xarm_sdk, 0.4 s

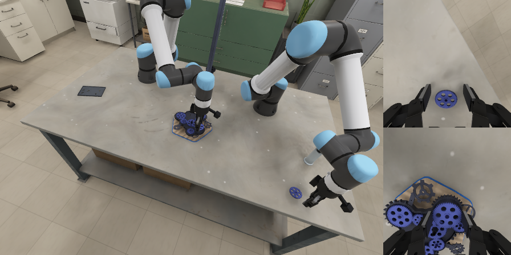R 427 73 73, 0 1 -100, 100 4 0, 55. L 631 636 47, -2 -1 -100, 82 -57 -1, 61. Camera 1088 195 796, -65 -16 -75, -32 95 7
right.set_servo_cartesian([427.0, 73.1, 73.0, 179.7, -0.4, 92.2])
right.set_gripper_position(546)
left.set_servo_cartesian([631.2, 636.5, 46.8, -179.6, 0.9, 55.5])
left.set_gripper_position(609)

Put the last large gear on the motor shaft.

right.set_servo_cartesian([426.8, 72.9, 73.1, 179.8, -0.4, 92.2])
right.set_gripper_position(483)
left.set_servo_cartesian([632.9, 638.6, 38.6, -179.8, 0.3, 56.0])
